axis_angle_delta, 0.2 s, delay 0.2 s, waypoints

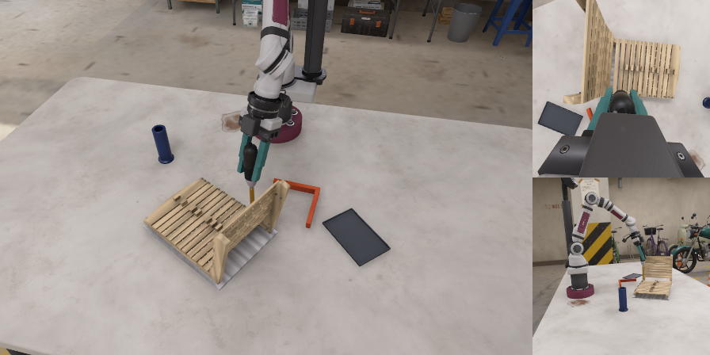R 421 22 196, 29 -16 -94, -46 -89 1, 31. Camera 993 191 765, -69 -16 -70, -22 98 -1

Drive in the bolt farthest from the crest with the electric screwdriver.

position: -0.5 0.4 -0.3; gripper: 0.0
